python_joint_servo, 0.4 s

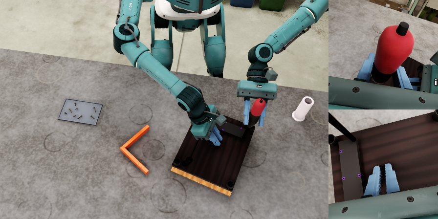R joints 89 14 -96 55 -75 53 -24, 652 -5 826, 28 47 -84, 87 -50 1, 11. L joints 110 29 -114 92 -135 44 80, 665 86 954, 85 -19 -49, -21 -98 2, 34. Torso joints 260. Base. Camera 1154 -239 1830, -54 6 -84, 10 100 0
right.servo_j([1.552, 0.242, -1.677, 0.952, -1.300, 0.923, -0.420])
right.gripper.move(0.011)
left.servo_j([1.914, 0.501, -1.983, 1.609, -2.354, 0.762, 1.404])
left.gripper.move(0.034)
torso.move(0.260)
base.move(0.000, 0.000, 0.000)

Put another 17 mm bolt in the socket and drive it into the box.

right.servo_j([1.544, 0.235, -1.681, 0.944, -1.301, 0.922, -0.424])
left.servo_j([1.921, 0.492, -1.989, 1.598, -2.327, 0.759, 1.366])
left.gripper.move(0.010)
base.move(0.000, 0.000, -0.001)
